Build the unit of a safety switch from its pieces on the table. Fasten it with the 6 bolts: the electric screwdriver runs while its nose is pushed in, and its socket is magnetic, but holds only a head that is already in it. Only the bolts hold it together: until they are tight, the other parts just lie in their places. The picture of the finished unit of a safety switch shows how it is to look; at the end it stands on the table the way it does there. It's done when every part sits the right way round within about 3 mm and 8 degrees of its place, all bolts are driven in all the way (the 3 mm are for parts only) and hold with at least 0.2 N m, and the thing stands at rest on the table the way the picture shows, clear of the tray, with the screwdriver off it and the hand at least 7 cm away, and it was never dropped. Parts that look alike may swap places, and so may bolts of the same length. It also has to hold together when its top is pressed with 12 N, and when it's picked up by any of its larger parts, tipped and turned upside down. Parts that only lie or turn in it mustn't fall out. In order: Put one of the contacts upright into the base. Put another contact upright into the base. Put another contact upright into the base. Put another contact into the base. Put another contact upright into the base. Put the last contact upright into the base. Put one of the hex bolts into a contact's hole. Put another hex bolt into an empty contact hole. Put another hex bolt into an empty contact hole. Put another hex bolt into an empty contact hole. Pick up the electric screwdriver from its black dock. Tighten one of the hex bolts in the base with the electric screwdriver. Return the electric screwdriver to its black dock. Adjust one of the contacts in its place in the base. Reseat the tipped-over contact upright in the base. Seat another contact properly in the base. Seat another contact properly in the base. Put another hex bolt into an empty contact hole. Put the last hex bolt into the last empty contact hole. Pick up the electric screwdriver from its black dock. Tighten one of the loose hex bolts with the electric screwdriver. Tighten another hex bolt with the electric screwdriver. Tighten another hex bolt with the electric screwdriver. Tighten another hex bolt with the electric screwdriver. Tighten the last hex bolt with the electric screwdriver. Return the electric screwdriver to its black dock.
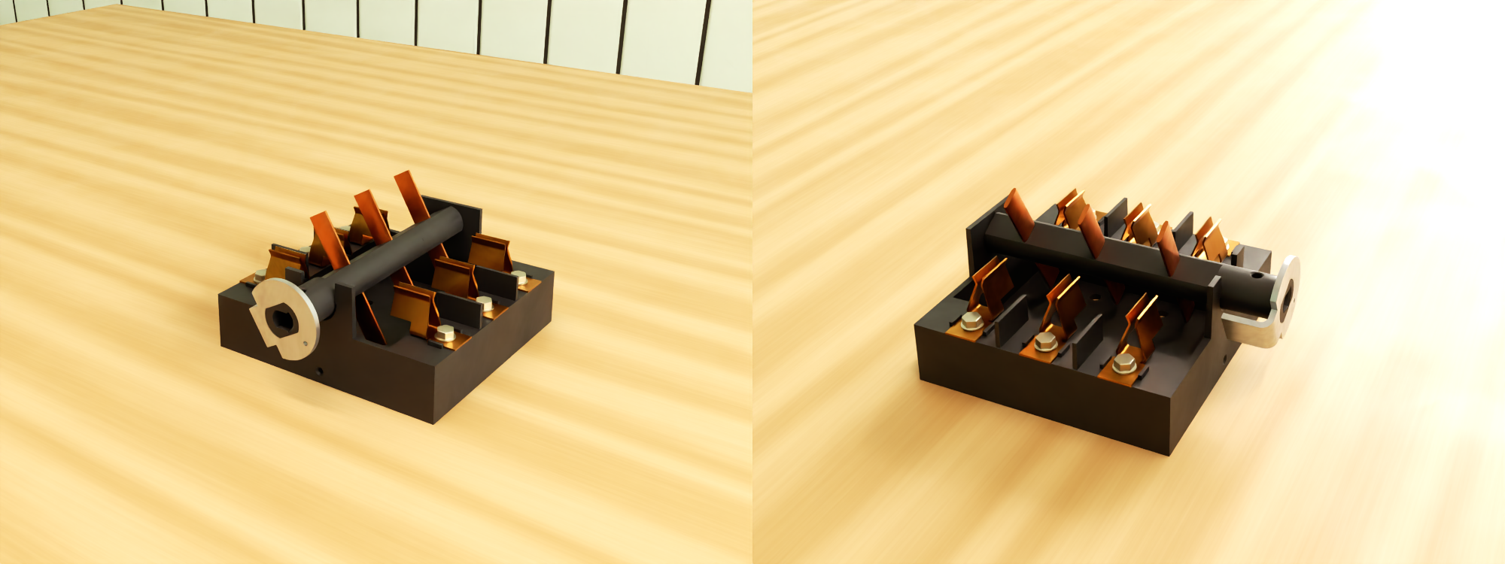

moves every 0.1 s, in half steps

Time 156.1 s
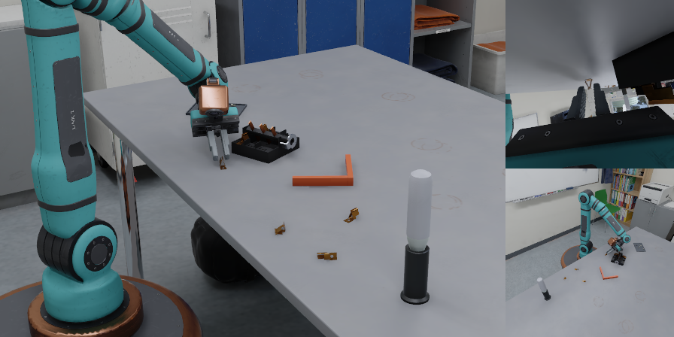C524 R470685695515552416598501518016

hold
R500494500
R499488502
R498478507500496502500
R496470509504486501500
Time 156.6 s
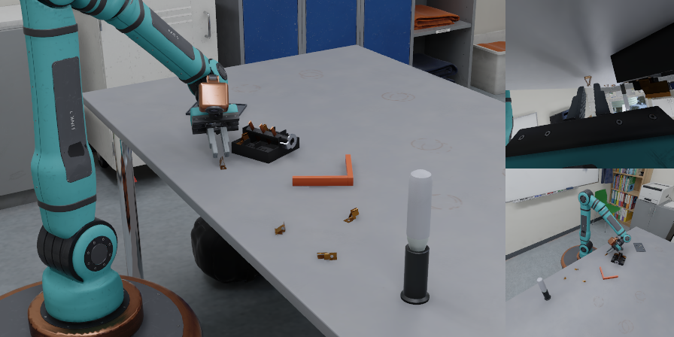C524 R470683696516552416598501519016

R498468509509472502500
R498472507513458503500
R499480504516444506500
R498490500519434510500
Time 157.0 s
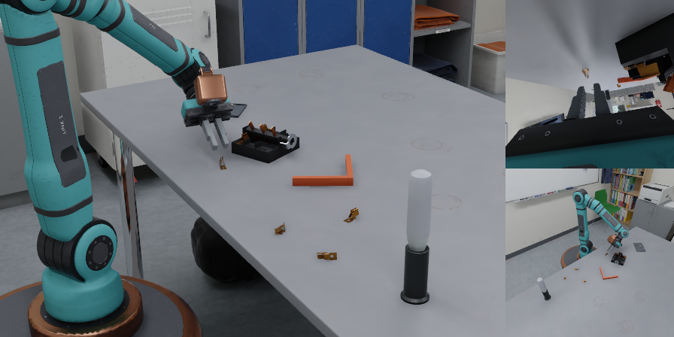C524 R470679697534559427590502543016

R498496499521428511500
R497498497520426514500
R498500499518426516500
R500500498517426519500
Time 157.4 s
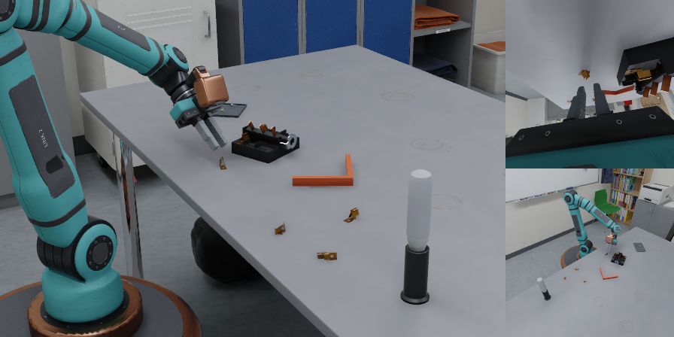C524 R469679697554570454564502577016

R500500498515424521500
R500498498513424521500
R500498498511426520500
R498500499509430520500
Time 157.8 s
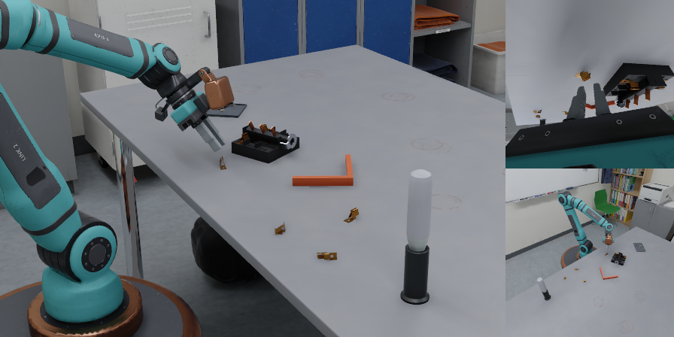C524 R469680697558580484524502597016

R498500499507434519500
R500500500503436520500
R500498500502438518500
R502498500498440519500
